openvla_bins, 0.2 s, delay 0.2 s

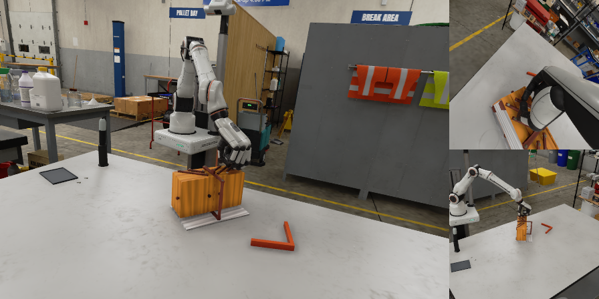R 21 74 960, -22 92 33, 87 34 -36, 0, tips 25 54 155, 27 77 157, 9 62 96, -14 58 85, -30 57 77. Base. Camera 503, 10 -95 -30

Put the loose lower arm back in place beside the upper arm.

127 129 128 128 128 128 0 128 128 128 128 128 128 128 128 128 128 128 128 128 128 128 128 128 128
